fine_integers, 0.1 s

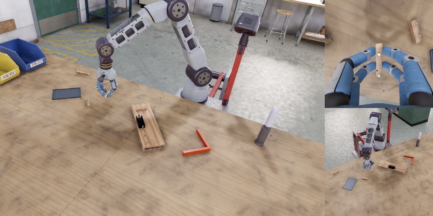R 704 -378 63, -1 0 -100, 33 -94 -1, 9, tips 18 -11 147, 18 13 146, -18 13 146, -18 -12 146. Base. Camera 1562 265 764, -75 -28 -59, -42 91 9
70384,-37806,6293,-30925,-5200,135,864,1844,-1141,14668,1842,1322,14624,-1842,1260,14614,-1842,-1216,14633,0,0,0

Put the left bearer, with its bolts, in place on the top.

71659,-35435,7193,-30555,-7080,140,0,1844,-533,14362,1842,370,14330,-1842,539,14320,-1842,-422,14329,-2,-11,-1
